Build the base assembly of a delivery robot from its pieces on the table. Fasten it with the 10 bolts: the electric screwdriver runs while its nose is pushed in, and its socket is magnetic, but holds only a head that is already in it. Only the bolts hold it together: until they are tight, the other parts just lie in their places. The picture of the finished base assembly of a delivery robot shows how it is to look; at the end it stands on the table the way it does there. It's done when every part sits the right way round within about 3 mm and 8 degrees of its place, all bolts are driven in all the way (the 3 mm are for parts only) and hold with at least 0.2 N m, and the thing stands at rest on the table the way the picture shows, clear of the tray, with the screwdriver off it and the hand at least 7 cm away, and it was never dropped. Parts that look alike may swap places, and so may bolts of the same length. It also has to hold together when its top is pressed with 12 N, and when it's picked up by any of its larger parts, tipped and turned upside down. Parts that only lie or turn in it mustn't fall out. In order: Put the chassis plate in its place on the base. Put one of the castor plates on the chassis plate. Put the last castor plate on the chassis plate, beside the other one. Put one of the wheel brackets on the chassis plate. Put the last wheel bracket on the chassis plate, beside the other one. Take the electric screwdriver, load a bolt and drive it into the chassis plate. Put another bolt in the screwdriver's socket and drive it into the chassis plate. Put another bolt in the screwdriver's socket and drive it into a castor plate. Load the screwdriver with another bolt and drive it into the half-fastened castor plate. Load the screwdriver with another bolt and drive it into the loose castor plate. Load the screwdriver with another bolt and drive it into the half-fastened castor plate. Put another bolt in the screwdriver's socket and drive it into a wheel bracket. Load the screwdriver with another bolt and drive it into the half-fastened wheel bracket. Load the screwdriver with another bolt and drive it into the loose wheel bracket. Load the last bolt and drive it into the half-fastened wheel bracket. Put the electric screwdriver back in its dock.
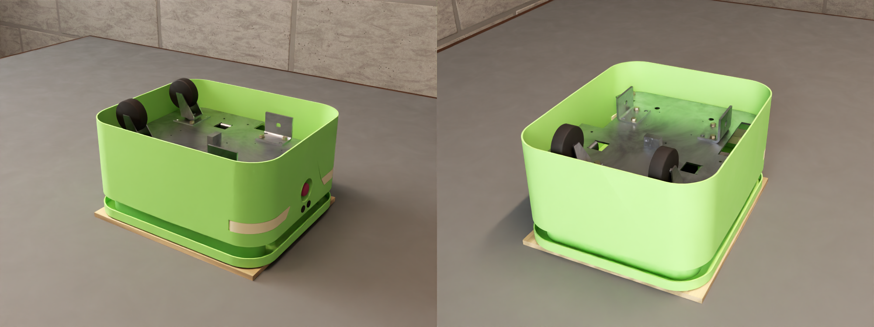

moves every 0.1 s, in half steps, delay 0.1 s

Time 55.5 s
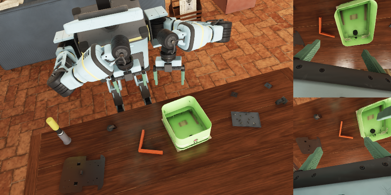C550 R461679406499600500597501524110e392658402 L503694420497596474599500489110e567665472

hold
hold
L500500500
hold
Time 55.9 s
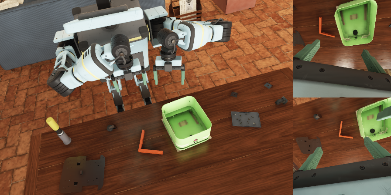C550 R461679406499600500597501524110e392658402 L503694421497596474599500489110e568665472

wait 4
R497502499500500500496
R489512491e480494498
R475524483500502500490e460490494
R455540471e437486493
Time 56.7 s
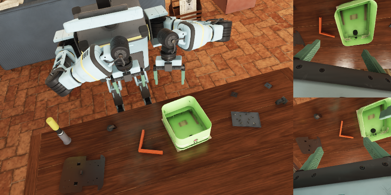C550 R459681405499600500597501524099e390658402 L503694420497596473599500489110e568665472

R441556460501502502491e420488494 L498502501
R435552456500502500500e416478500
R431570455503504501490
R431558455500506500500e428526498
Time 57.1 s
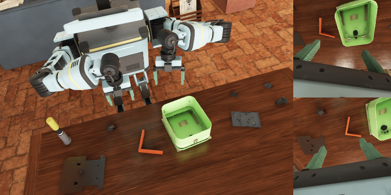C550 R446694396499600500598501522081e374655401 L503695421497596474599501489110e568666472

R430562453499506503490
R430566453499504503500
R431574455501504502490 L500506500502500499500
R432562453500506500500
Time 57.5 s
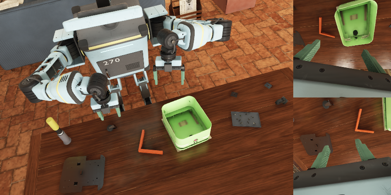C550 R431708386498600500598502518061e359662400 L503694421497596474599500489110e568664472

R430564453501506502490
R430566453499506503500
R430566453499506503490e454526513
R430564453499506503500
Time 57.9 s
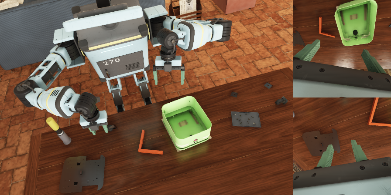C550 R416722375497600500599503514041e347671402 L503694420497596474599500489110e567664472

R430562453499506503495
R430562453501506502500 L500500500
R430566453500504500500
R430566453498504501500
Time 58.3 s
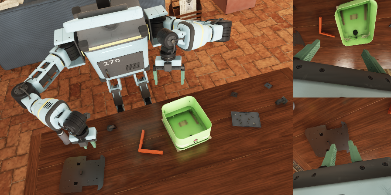C550 R401736364495600501599505510032e339677405 L503694420497596474599500489110e567665472

R430564453499504503500e482520510
R433564455499504503500
R438564457
R452564469500502500500
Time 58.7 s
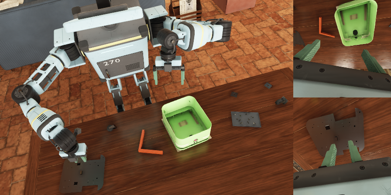C550 R386751354494600500600506507032e335683407 L503694420497596474599500489110e567665472

R470560480
R486548490
R494536496498500501500
R500520500
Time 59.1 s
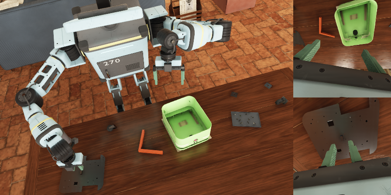C550 R380763350494600501600506506032e335689408 L503694420497596474599500489110e567665472

R500506500
hold
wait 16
R500506500500500500495
R498520501
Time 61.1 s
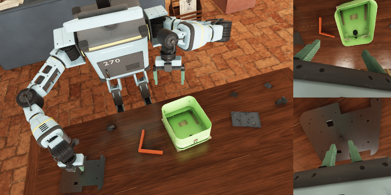C550 R380764350494600500600506506032e336690408 L503694420497596474599500489110e567665472

R496534501e504508499
R496538501
R498534501500502500497
R498532501
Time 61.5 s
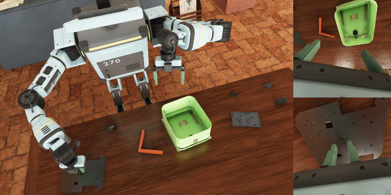C550 R379771350494600500600506506027e337692408 L503694420497596474599500489110e567665472

R500526500
R500514500
R500504500
hold
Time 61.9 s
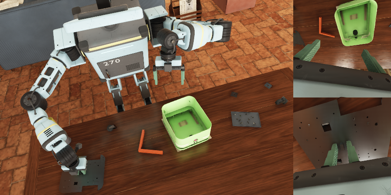C550 R379776350494600500600506505024e338695408 L503694420497596474599500489110e567665472

R500500500498500501476
hold
hold
hold
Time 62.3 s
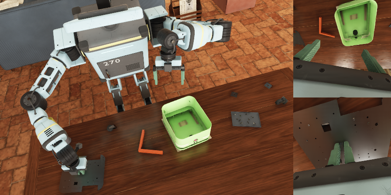C550 R379776350494600500600506505008e338695408 L503694420497596474599500489110e567665472

hold
hold
hold
hold
hold
hold
R500500500500500500500
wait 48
R500494500
R500474500
R503450501
R509424503
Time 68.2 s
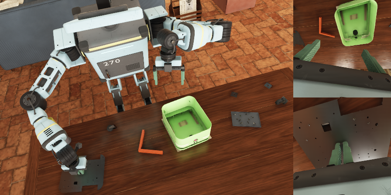C550 R379775350494600500600506505008e337694408 L503694420497597474599500489110e567665472

R519420513500506500500
R533426523499516498500e491464499
R544440532499526498500
R552452538499532498500
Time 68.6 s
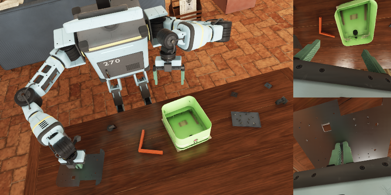C550 R383759353495600500600505499008e334687408 L502694420497596474599500489110e567665472

R557464540499536498500
R557472538497536499500
R554474535497536499500
R553476533499538498500e518490490
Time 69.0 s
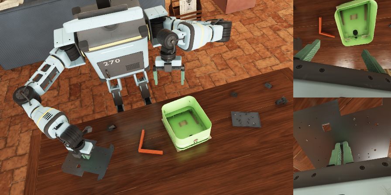C550 R394751362496600500596504473008e335685407 L503694420497596474599500489110e567665472

R551476534499538498500
R549478534499538498500
R549478533499538498500
R549478533499538498500
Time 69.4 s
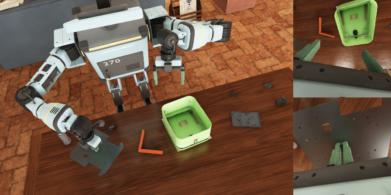C550 R406747370497600500584502445008e339684405 L503694420497596474599500489110e567665472

R550478536499538498500
R552476536499538498500e528490489
R554474537499536498500
R559472540499536498500
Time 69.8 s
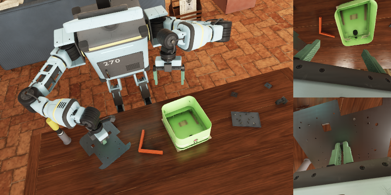C550 R417743377499600500564501423008e345683403 L503694420497596474599500489110e567665472

R560474541501534497500
R555474539502528499500e540488487
R547478533500522500500
R536482526500514500500
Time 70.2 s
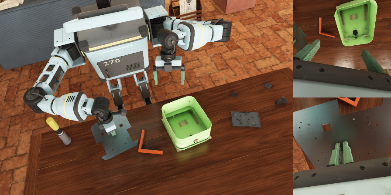C550 R429738386500600500542501409008e353681400 L503694420497596474599500489110e567665472

R525486517500508500500
R511492509
hold
hold
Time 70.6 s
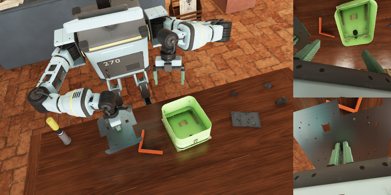C550 R435736390500600500535500406008e358680399 L503694420497596474599500489110e567665472

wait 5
B500502500
B500506500
B500510500
B500513500
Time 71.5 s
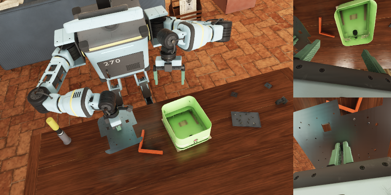C550 R435736390500600500535500406008e359680400 L503694420497596474599500489110e568665472

B500517500
B500520500
B500523500
B500526500
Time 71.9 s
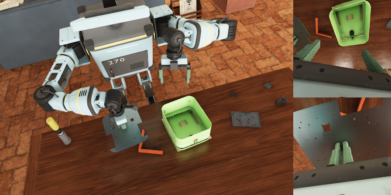C550 R442736392500600500535500406008e366680401 L510694422497596474599500489110e575665474

B500528500
B500530500
B500533499
B500535499
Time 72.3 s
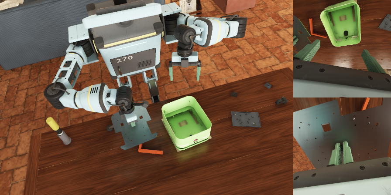C550 R454736395500600500535500406008e378680404 L522694425497596474599500489110e587665477

B500536500
B500536500
B500537500
B500538500
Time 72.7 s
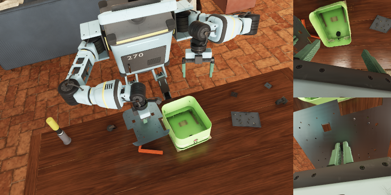C550 R470736399500600500535500406008e393680408 L538694429497596474599500489110e603665480

B500539500
B500538500
B500537500
B500536500
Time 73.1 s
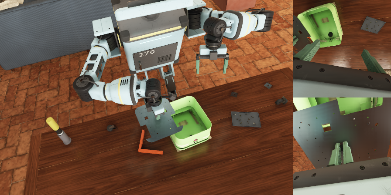C550 R486736403500600500535500406008e410680412 L554694433497596474599500489110e619665484

B500535499
B500533499
B500531500
B500529500
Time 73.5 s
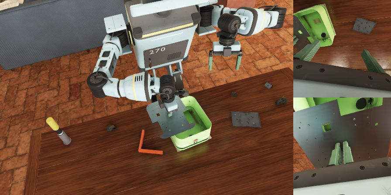C550 R501736407500600500535500406008e425680416 L569694436497596474599500489110e634665487

B500527500
B500524500
B500521500
B500517500
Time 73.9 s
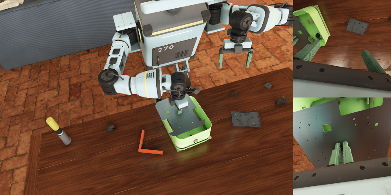C550 R513736409500600500535500406008e436680419 L581694439497596474599500489110e646665490

B500514500
B500511500
B500507500
B500504500
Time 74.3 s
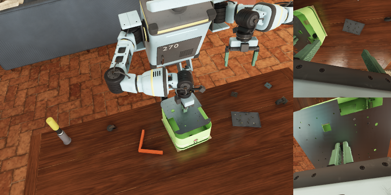C550 R519736411500600500535500406008e443680420 L587694441497596474599500489110e652665492

hold
hold
hold
hold
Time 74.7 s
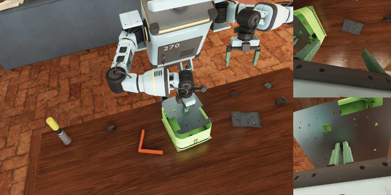C550 R520736411500600500535500406008e444680420 L588694441497596474599500489110e653665492

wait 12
R500498500
R501504502
R501514502
R501526502
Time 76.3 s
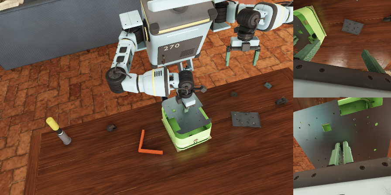C550 R520737411500600500535500406008e444681420 L588694441497596474599500489110e653665492

R498534501
R498530501
R499520503
hold
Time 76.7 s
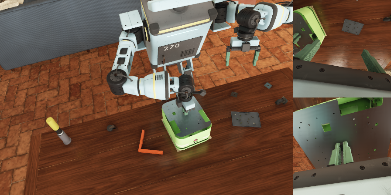C550 R520744411500600500535500406008e444685421 L588694441497596474599500489110e653665492

hold
hold
R500496500
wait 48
R500498500
R501502497503500501500
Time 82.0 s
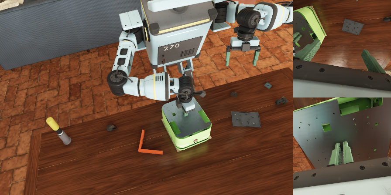C550 R520745411500600500535500406008e444685421 L588694441497596474599500489110e653665492

R501506497
R500506500
R500506500
R500506500
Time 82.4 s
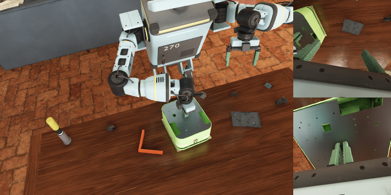C550 R520747411499600501535501406008e444687421 L588694441497596474599500489110e653665492

R500508500
R500508500
R501506502
R501506502
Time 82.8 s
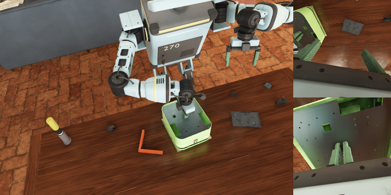C550 R520750411499600501535501406008e444688421 L588694441497596474599500489110e653665492

R501506502
R500508500
R500508500
R498506501
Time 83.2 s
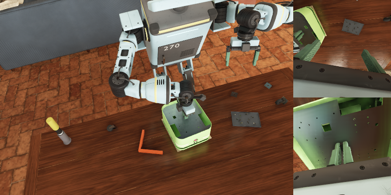C550 R520752411499600501535501406008e445689421 L588694441497596474599500489110e653665492

R500506500
R500506500
R500508500
R500508500e500498500
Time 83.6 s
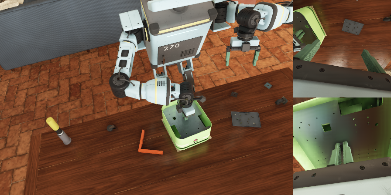C550 R520754411499600501535501406008e445691421 L588694441497596474599500489110e653665492

R500504500
R500498500
hold
hold
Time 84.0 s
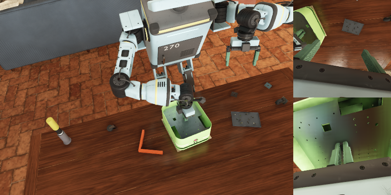C550 R520756411499600501535501406008e445691421 L588694441497596474599500489110e653665492

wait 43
R501498502499502498500
R499500503
R499502503
R501502502
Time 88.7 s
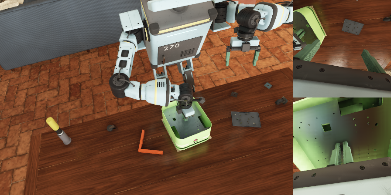C550 R520757411500600501534501406008e444691422 L588694441497596474599500489110e653665492

hold
hold
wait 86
R500504500500500500514
hold
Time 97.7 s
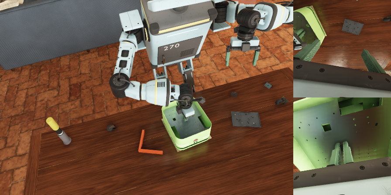C550 R520757411500600501534501406008e445691422 L588694441497596474599500489110e653665492

hold
hold
R500490500
R500474500
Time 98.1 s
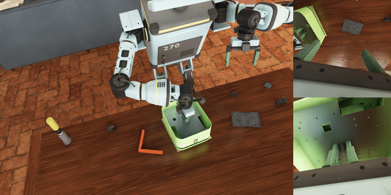C550 R520757411500600501534501406022e445692422 L588694441497596474599500489110e653665492

R499450498
R497430499
R482422502e477456499
R453428505500498500500
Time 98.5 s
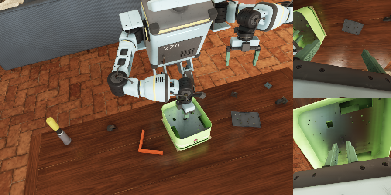C550 R519745411500600501534500406022e444687421 L588694441497596474599500489110e653665492

R426454505500496500500
R410488506500494500500
R404510508500494500500
R401518507500494500500e411500544
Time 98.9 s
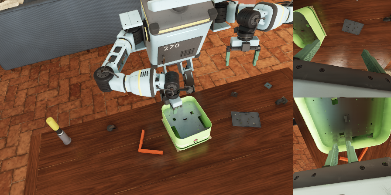C550 R503738412500600500537500407022e429681424 L588694441497596474599500489110e653665492

R401520507501494502507
R401520507501492502500
R402524509503492501512
R403522506500492500500
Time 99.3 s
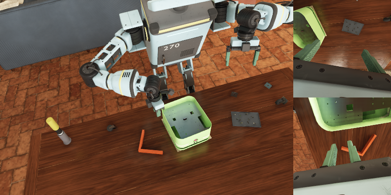C550 R481742413500600500542500409034e410682435 L588694441497596474599500489110e653665492

R403522506500492500506
R401522507500492500500
R402522509500490500507
R401520507501490502500
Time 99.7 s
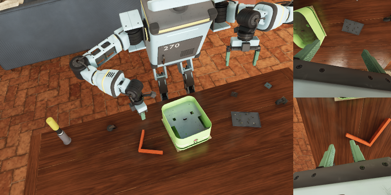C550 R459747415500600500548500412047e394682450 L588694441497596474599500489110e653665492

R403520506501492502506
R403518506500494500500
R404520508500494500506
R404522508500494500500
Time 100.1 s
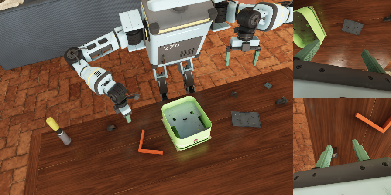C550 R437751416500600500553500415059e383681466 L588694441497596474599500489110e653665492

R404522508500494500505
R406522508501494502500
R422528505
R447540505
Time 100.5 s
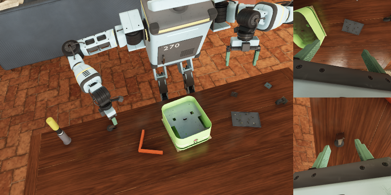C550 R417756417500600501557501418065e378678478 L588694441497596474599500489110e653665492

R469544502
R487538500498500501500
R497526499
R500512500
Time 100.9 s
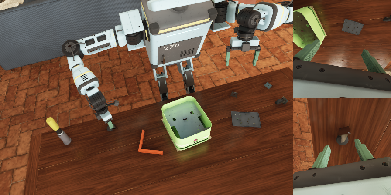C550 R411765418500600500557500418065e378678480 L588694441497596474599500489110e653665492

hold
hold
hold
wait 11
R500502500500500500497
